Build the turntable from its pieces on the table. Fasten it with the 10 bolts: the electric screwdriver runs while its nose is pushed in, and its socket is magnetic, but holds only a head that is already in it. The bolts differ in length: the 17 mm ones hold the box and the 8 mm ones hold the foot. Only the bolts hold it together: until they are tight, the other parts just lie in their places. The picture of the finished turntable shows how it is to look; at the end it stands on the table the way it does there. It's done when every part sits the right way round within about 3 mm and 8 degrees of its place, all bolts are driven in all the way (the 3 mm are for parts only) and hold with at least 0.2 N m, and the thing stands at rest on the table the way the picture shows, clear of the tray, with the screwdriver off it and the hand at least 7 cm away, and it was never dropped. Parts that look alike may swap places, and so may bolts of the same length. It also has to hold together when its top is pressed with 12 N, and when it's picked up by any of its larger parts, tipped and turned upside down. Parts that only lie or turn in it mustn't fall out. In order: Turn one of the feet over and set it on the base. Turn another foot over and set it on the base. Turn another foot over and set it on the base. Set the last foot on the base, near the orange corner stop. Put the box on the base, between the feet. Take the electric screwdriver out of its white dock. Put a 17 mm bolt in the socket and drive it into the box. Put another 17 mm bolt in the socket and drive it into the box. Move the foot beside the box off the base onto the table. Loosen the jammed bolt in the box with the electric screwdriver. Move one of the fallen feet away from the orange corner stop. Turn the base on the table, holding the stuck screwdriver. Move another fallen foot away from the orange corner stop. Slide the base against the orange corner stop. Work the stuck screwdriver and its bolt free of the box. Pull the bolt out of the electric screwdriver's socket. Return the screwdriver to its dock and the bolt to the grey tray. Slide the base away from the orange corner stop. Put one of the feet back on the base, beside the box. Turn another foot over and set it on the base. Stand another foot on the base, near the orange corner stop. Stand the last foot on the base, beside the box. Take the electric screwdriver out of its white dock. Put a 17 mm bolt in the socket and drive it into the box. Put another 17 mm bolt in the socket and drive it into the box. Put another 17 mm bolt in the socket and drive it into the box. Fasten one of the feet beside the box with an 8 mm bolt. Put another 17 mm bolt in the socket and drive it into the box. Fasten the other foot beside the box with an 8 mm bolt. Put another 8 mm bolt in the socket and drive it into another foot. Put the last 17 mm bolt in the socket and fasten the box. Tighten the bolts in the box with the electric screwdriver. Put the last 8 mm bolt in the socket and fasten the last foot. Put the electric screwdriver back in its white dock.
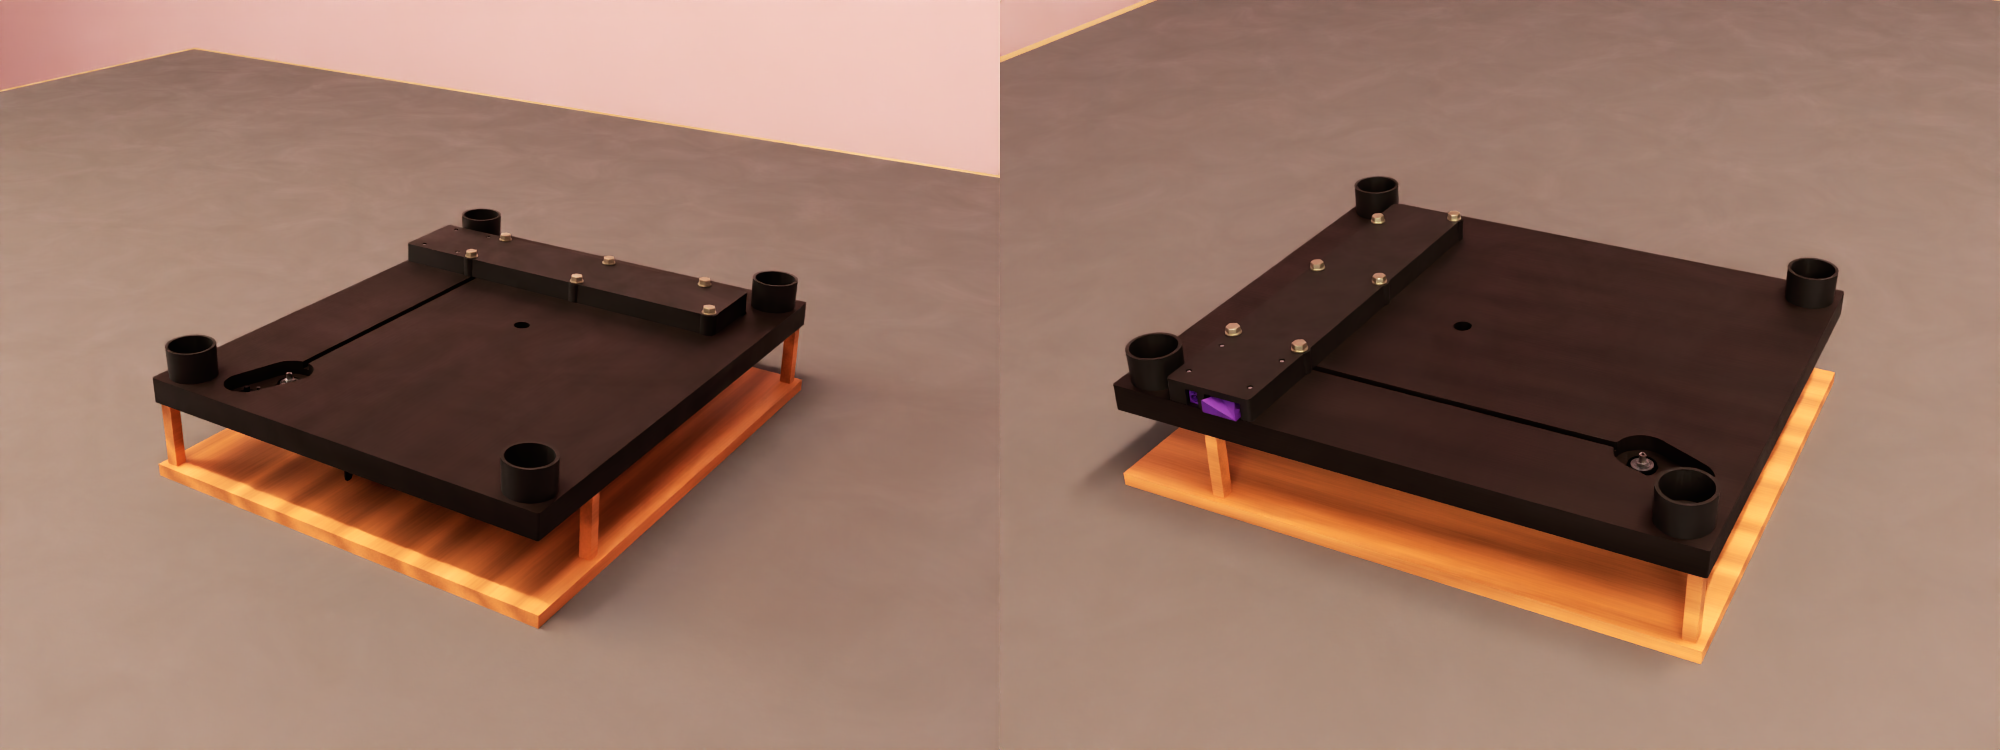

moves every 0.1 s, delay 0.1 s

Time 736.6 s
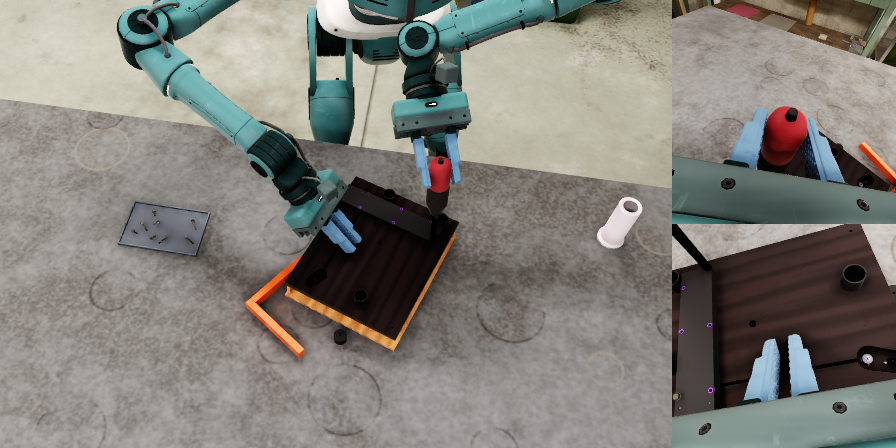C557 R509753402559572464450498413011e422699469 L542705398513543410401507488034e603663467

hold
hold
hold
hold
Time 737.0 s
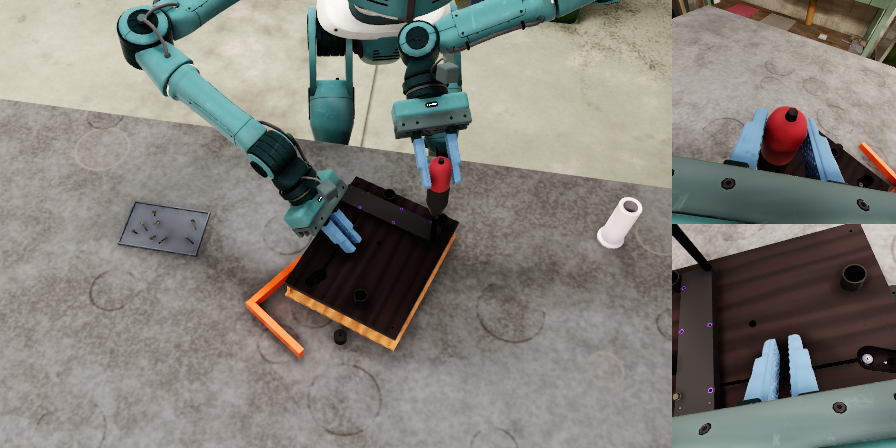C557 R509753402559572464450498413011e422699469 L542705398513543411401507488034e603663467

hold
hold
hold
hold
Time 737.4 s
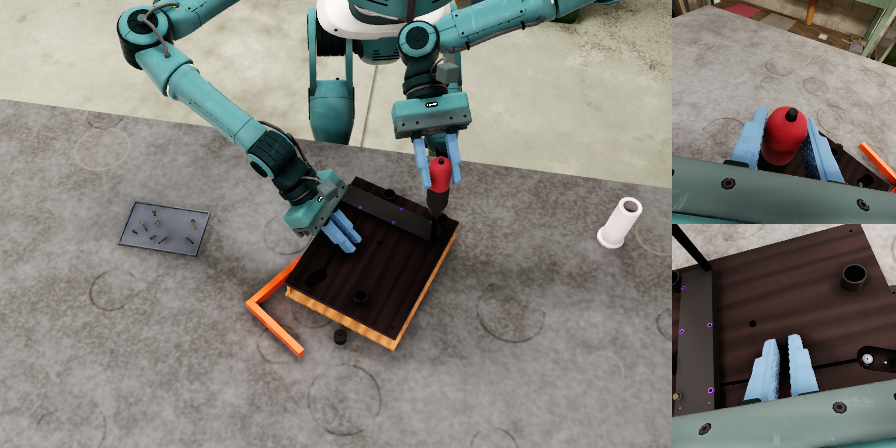C557 R509753402559572464450498413011e422699469 L542705398513543411401507488034e603663467

hold
hold
hold
hold
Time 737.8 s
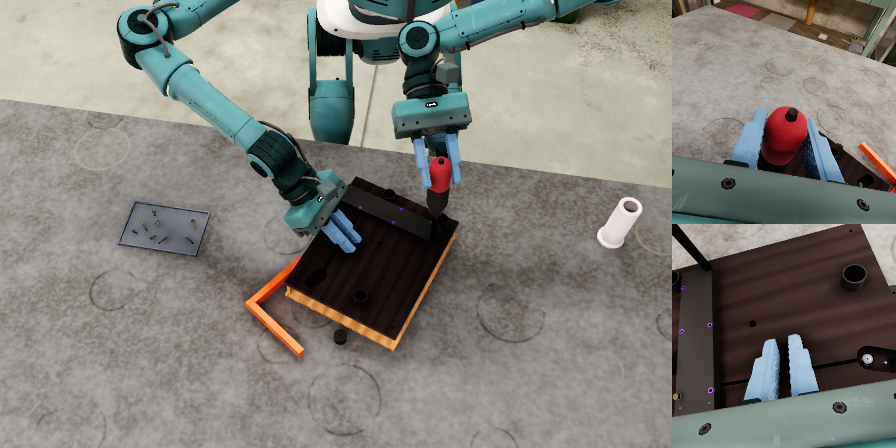C557 R509753402559572464450498413011e422699469 L542705398513543411401507488034e603663467

L501498500500500500500
hold
L501498500
hold
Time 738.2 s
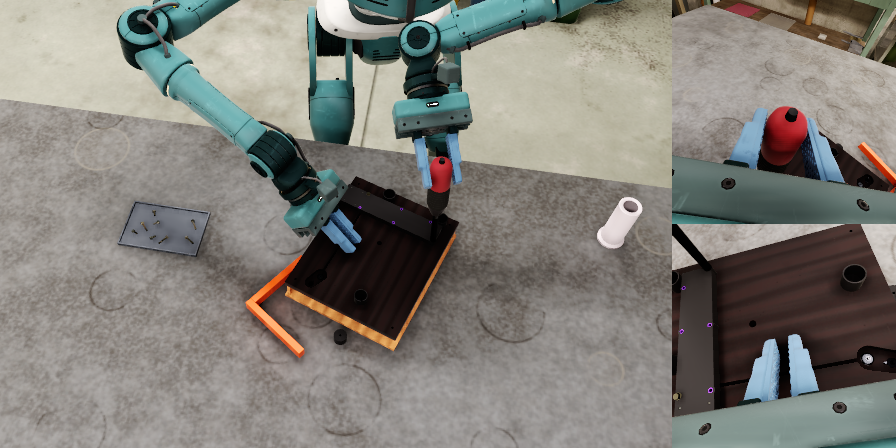C557 R509753402559572464450498413011e422699469 L543705398513543410401506489034e603663467

L502498500500500500500
hold
hold
hold
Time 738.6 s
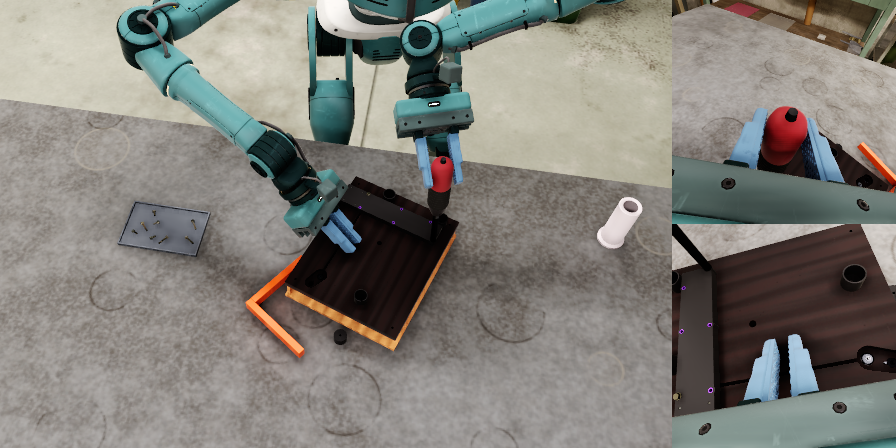C557 R509753402560572464450498413011e422699469 L543705398513543410401506489034e604663467

hold
hold
hold
hold
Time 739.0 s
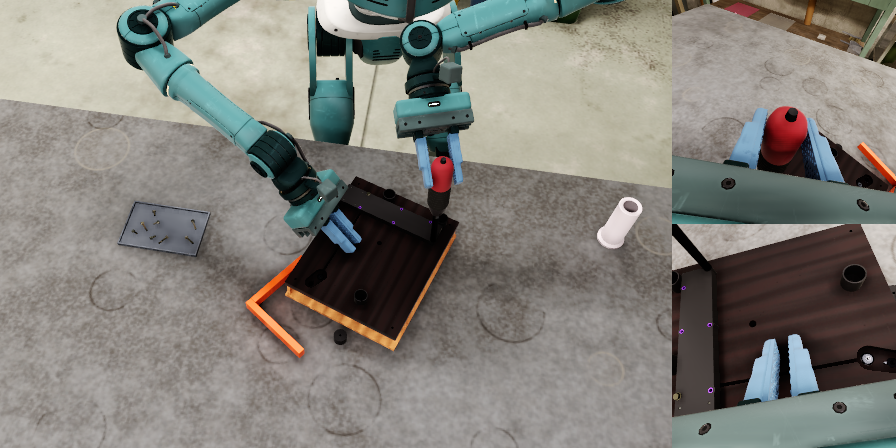C557 R509753402560572464450498413011e422699469 L543705398513543410401505489034e604663467

hold
hold
hold
hold
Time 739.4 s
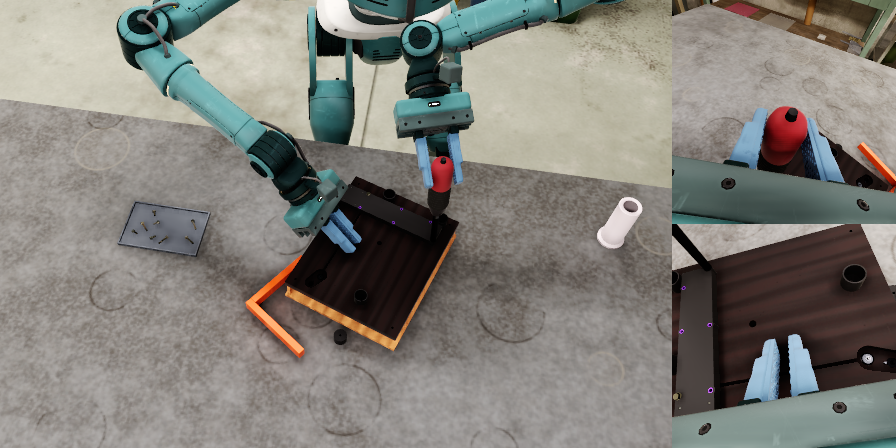C557 R509753402560572464450498413011e422699469 L543705398513543410401505489034e604663467

hold
hold
hold
hold
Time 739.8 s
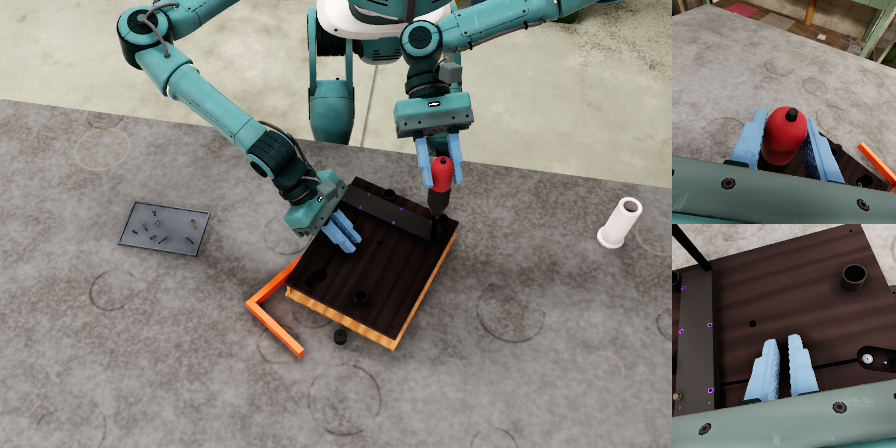C557 R509753402560572464450498413011e422699469 L543705398513543410401505489034e604663467

L501498499
L502498499500500500500
hold
L502498499
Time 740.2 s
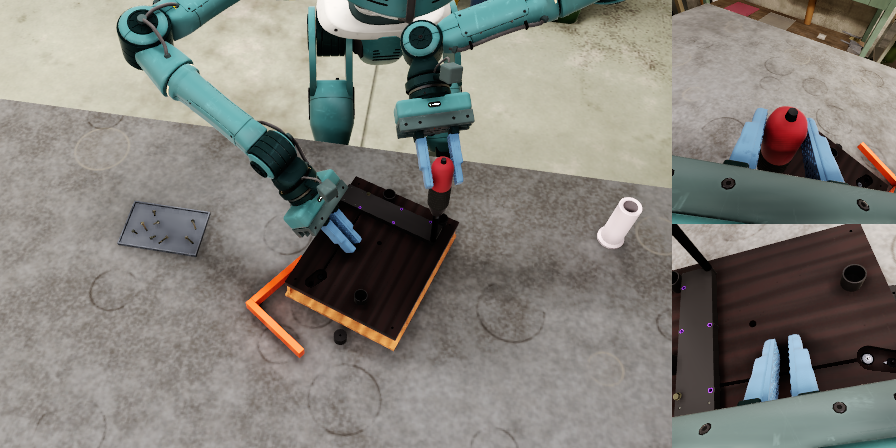C557 R509753402560572464450498413011e422699469 L543705398512543410401505489034e604663467

R499516500 L503498499
hold
hold
hold
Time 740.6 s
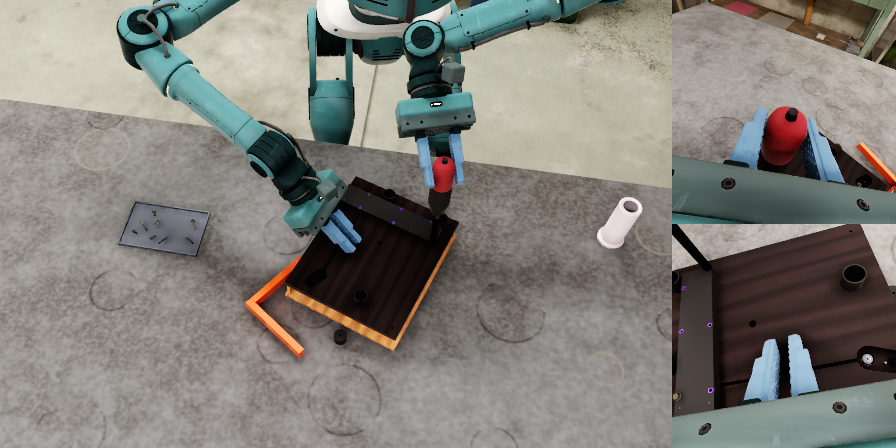C557 R509753402560572464450498413011e422699469 L543705398512543410401504489034e605663467

hold
hold
hold
hold
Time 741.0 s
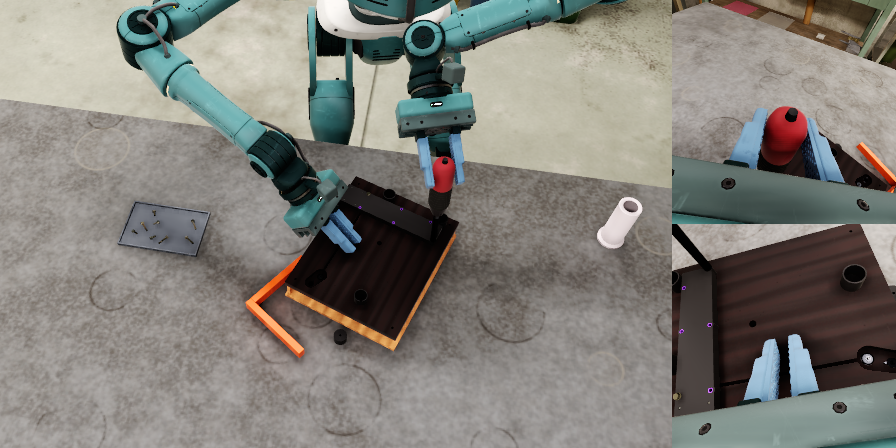C557 R509753402560572464450498413011e422699469 L543705398512543410401504489034e605663467

hold
hold
hold
hold
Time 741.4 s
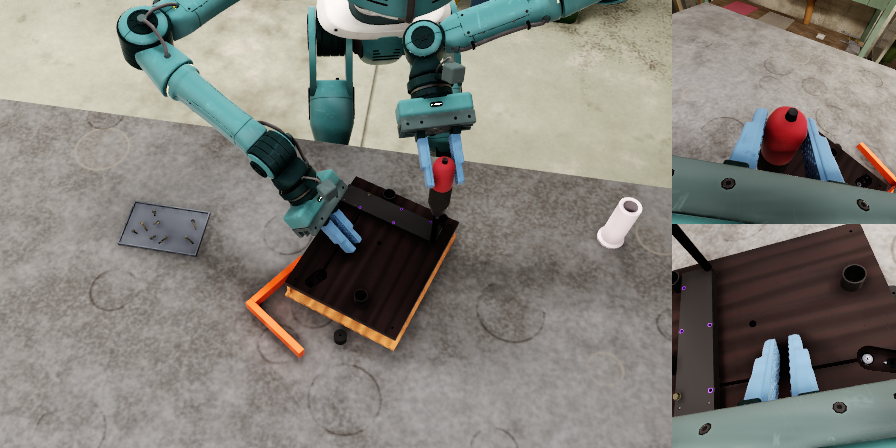C557 R509753402560572464450498413011e422699469 L543705398512543410401504489034e605663467

hold
hold
hold
R500517500
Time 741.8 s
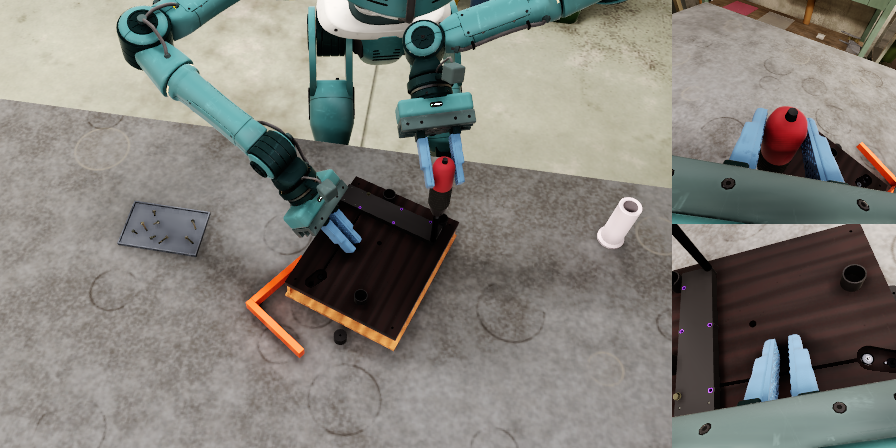C557 R509753402560572464450498413011e422699469 L543705398512543410401504489034e605663467

L503498499500499500500
R500518500 L504498499
hold
L504499499500500500500
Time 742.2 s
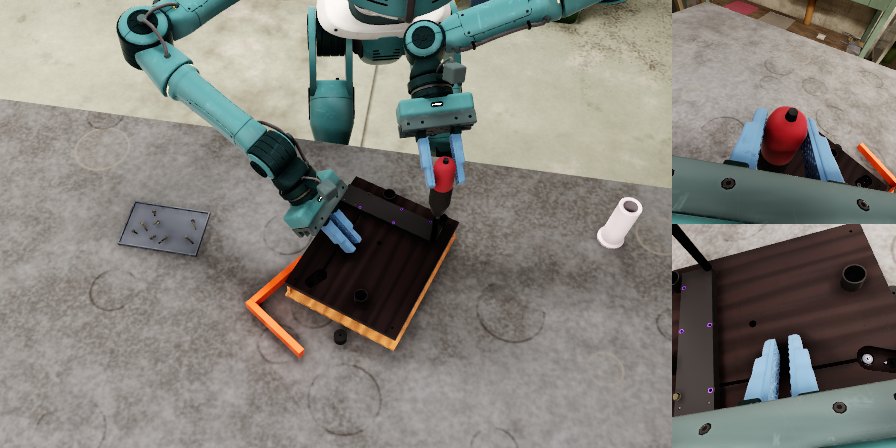C557 R509753402560572464450498413011e422699469 L544705398512543410401504489034e605663467

hold
hold
hold
hold
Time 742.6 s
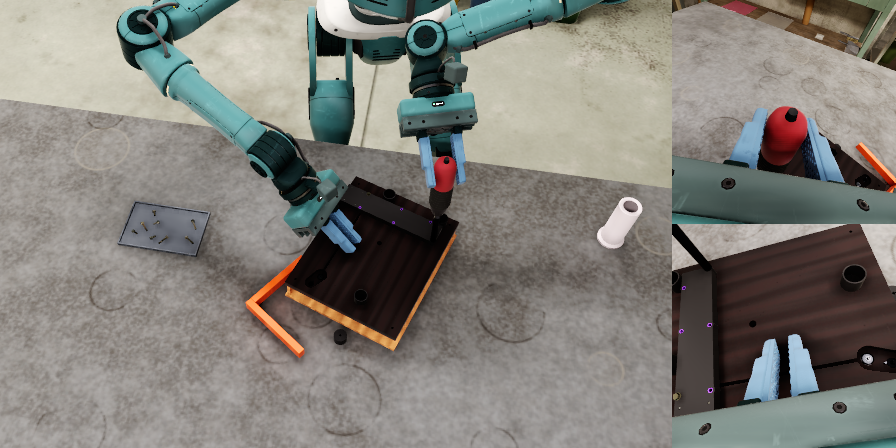C557 R509753402560572464450498413011e422699469 L544705398511543410401503489034e606663467

hold
L504499499
hold
hold
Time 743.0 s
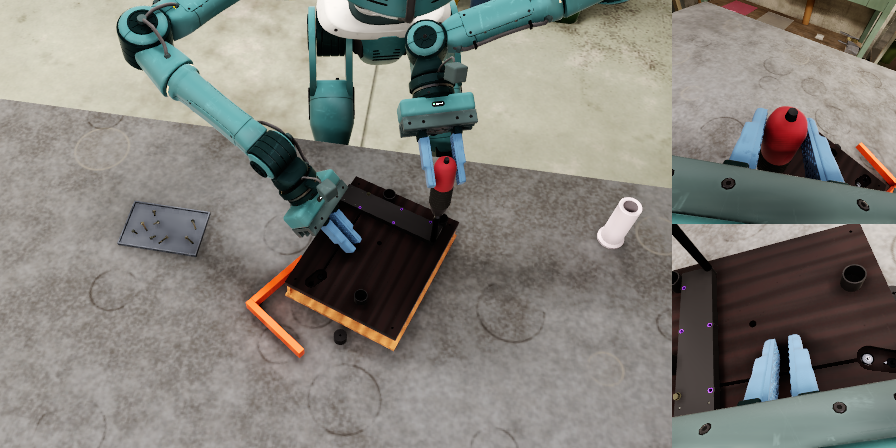C557 R509753402560572464450498413011e422699469 L544705398511543410401503489034e606663467

L503499499
hold
hold
hold
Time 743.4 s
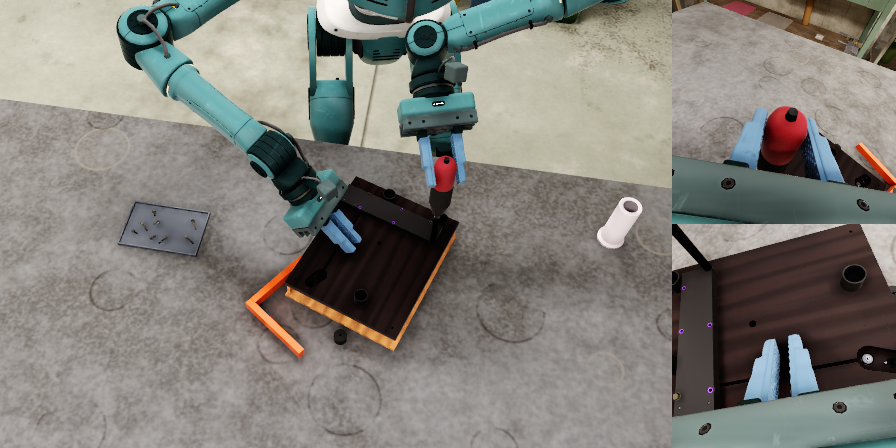C557 R509753402560572464450498413011e422699469 L544705398511543410401503489034e606663467

hold
hold
L504499499500499500500
R499519500
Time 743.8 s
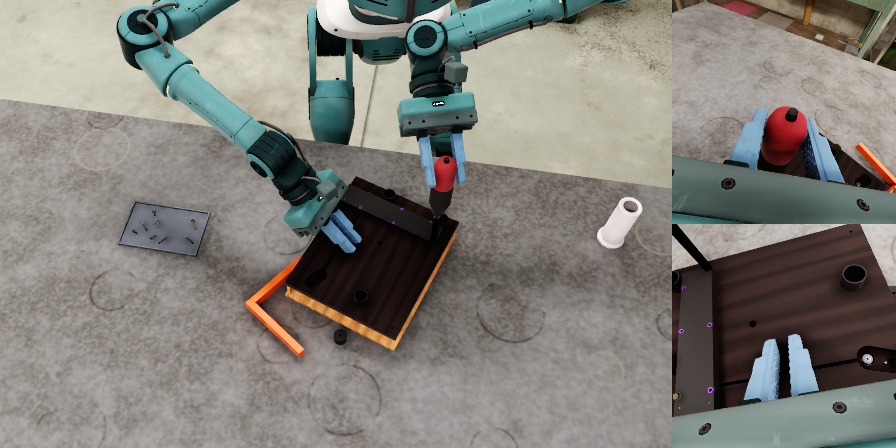C557 R509753402560572464450498413011e422699469 L544705398511543410401503489034e606663467

L505499499
R499520500
L505499499500499500500
L505499499
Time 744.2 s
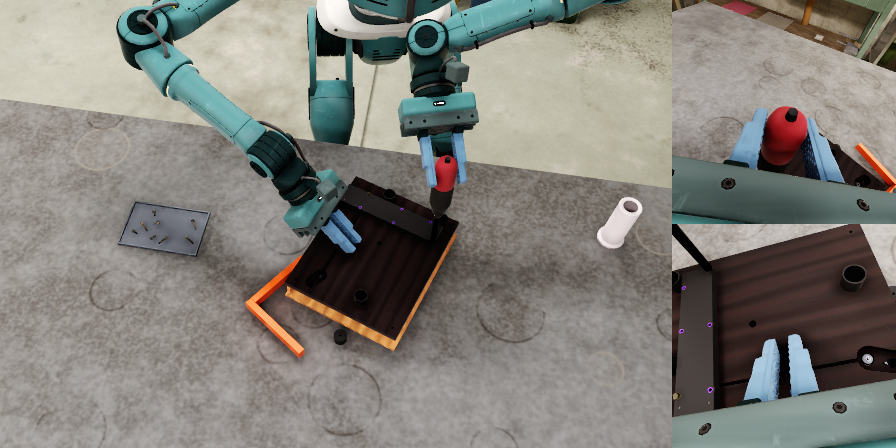C557 R509753402560571464450498413011e422699469 L544705398511542410401503489034e606663467

L505499498
hold
hold
L505499499500499500500
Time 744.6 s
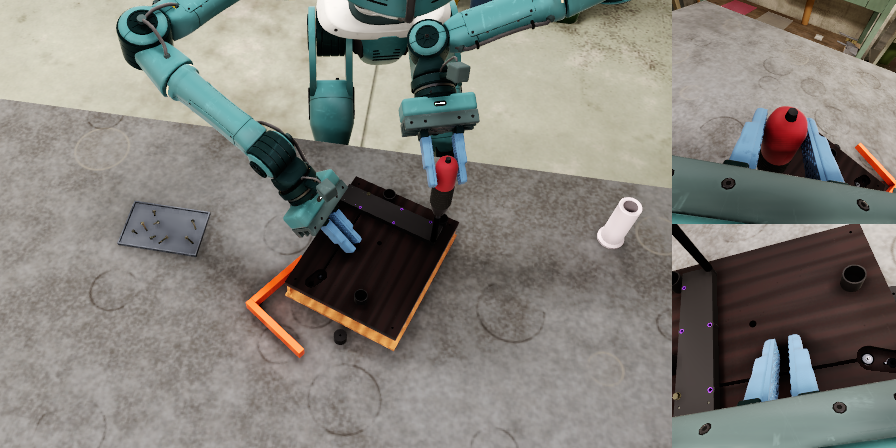C557 R509753402560571464450498413011e422699469 L544705398510543410401502489034e607663467

hold
R500521500
hold
hold
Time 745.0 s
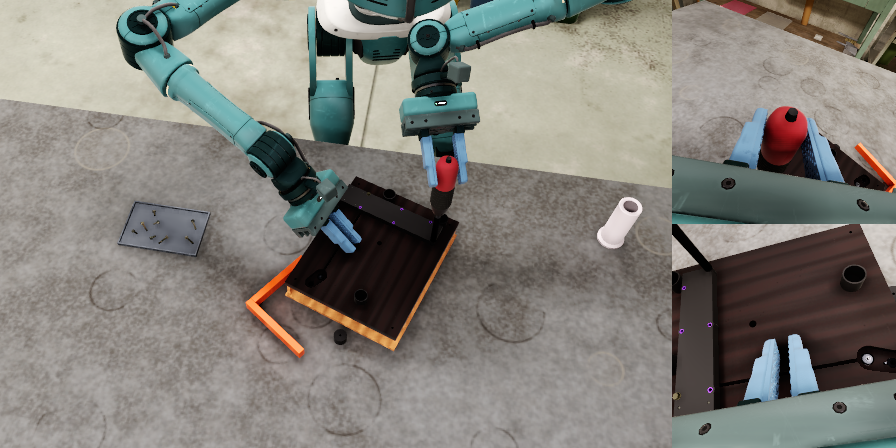C557 R509753402560571464450498413011e422699469 L545705398510542410401502490034e607663467

hold
hold
hold
hold
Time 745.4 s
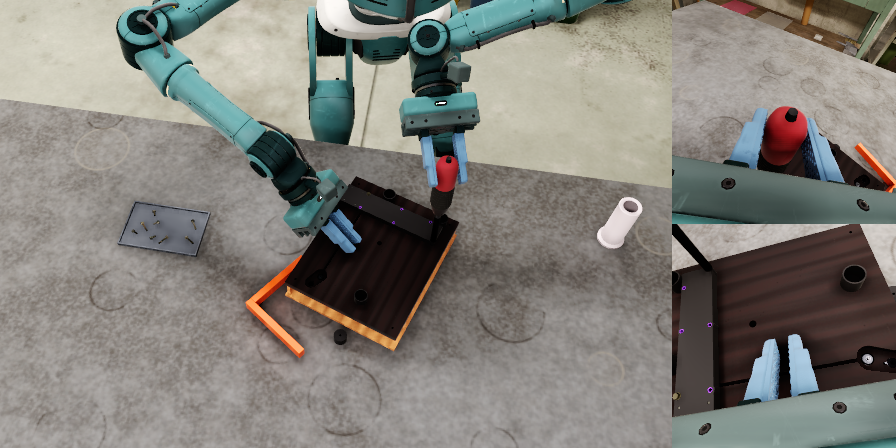C557 R509753402560571464450498413011e422699469 L545705398510542410401502490034e607663467

hold
hold
L505499498
R499521500
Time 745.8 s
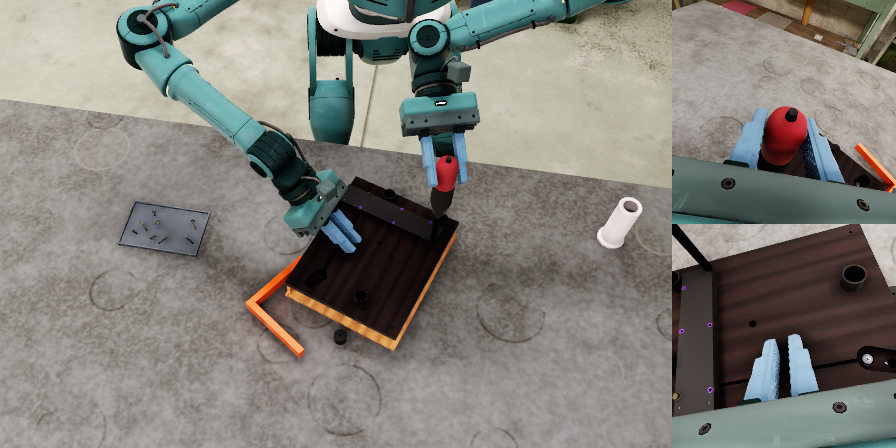C557 R509753402560571464450498413011e422699469 L545705398510542410401502490034e607663467

L506500498
L507500499
R500522500
L507500498500499500500
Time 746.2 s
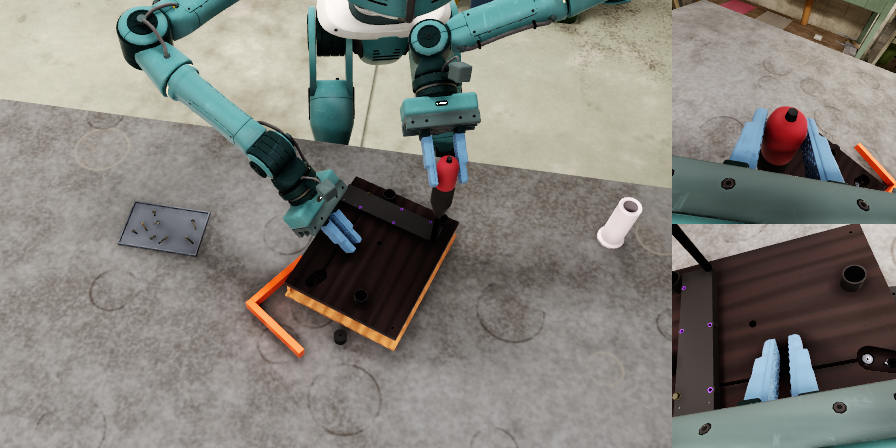C557 R509753402560571464450498413011e422699469 L545705398510542410401501490034e607663467

L507500498
hold
hold
hold
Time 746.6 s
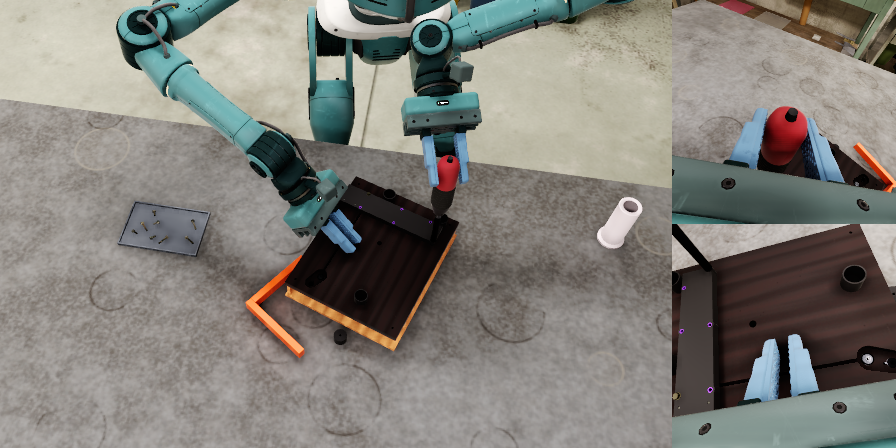C557 R509753402560571464450498413011e422699469 L545705398509542410400501490034e608663468

hold
hold
hold
hold
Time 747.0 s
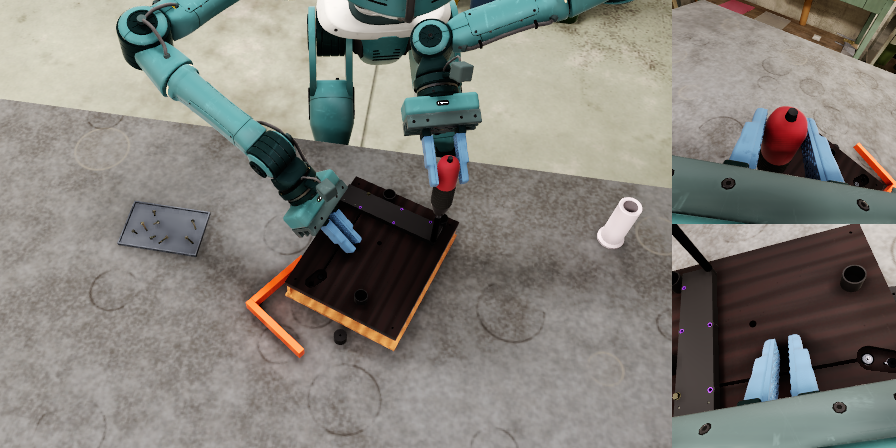C557 R509753402560571464450498413011e422699469 L545705398509542410400501490034e608663468

hold
hold
hold
hold
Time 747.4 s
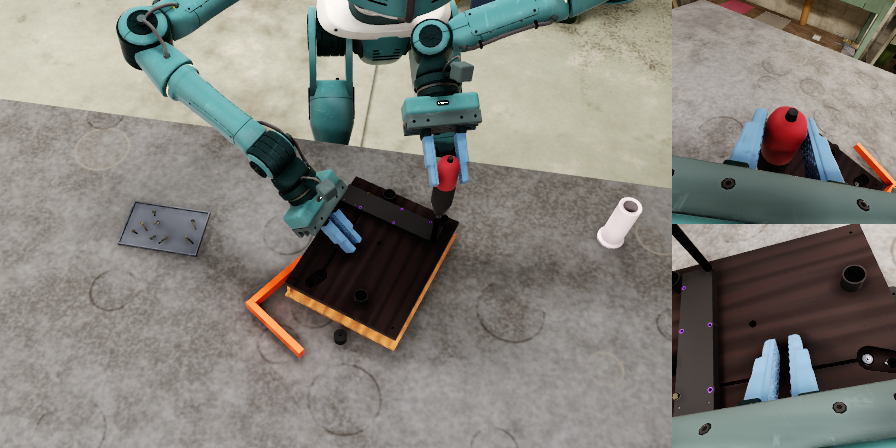C557 R509753402560571464450498413011e422699469 L545705398509542410400501490034e608663468

hold
L507500497
hold
R499523500 L508500497
